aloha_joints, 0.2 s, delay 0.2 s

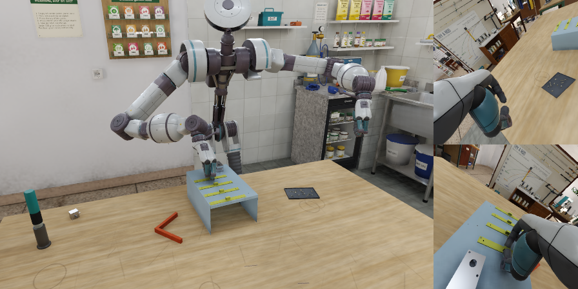R joints 18 52 -25 132 15 -74 53, 537 -264 136, 11 0 -99, 99 -7 11, 0, tips 24 47 132, 27 70 135, 9 56 79. L joints 51 82 -41 110 85 -51 -6, 615 451 275, 0 0 -100, -87 50 0, 1, tips 24 -43 133, 27 -74 135, 9 -54 92. Torso joints 531. Base. Camera 1628 -609 752, -88 31 -37, 33 94 -1
[0.884, 1.425, -0.717, 1.915, 1.492, -0.882, -0.109, 0.01, 0.024, -0.043, 0.133, 0.027, -0.074, 0.135, 0.009, -0.054, 0.092, 0.309, 0.908, -0.429, 2.311, 0.257, -1.293, 0.923, 0.00, 0.024, 0.047, 0.132, 0.027, 0.070, 0.135, 0.009, 0.056, 0.079, 0.531, 0.000, 0.000, 0.000]

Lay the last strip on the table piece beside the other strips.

[0.884, 1.425, -0.716, 1.915, 1.492, -0.882, -0.109, 0.01, 0.024, -0.043, 0.133, 0.026, -0.074, 0.135, 0.009, -0.055, 0.093, 0.315, 0.905, -0.431, 2.306, 0.258, -1.294, 0.920, 0.00, 0.026, 0.053, 0.129, 0.028, 0.064, 0.132, 0.009, 0.056, 0.079, 0.531, 0.000, 0.000, 0.000]
